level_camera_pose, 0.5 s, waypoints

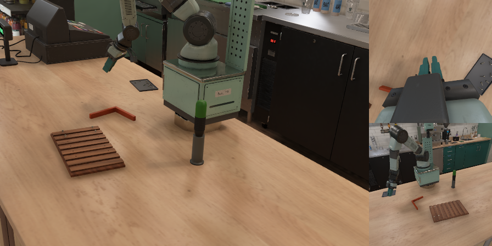R -310 610 1895, -48 85 20, 38 0 92, 10. Camera 736, 2 41 91, 100 -6 0
R422652724452585520538500592010

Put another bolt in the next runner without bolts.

R450664766435574516524500597010
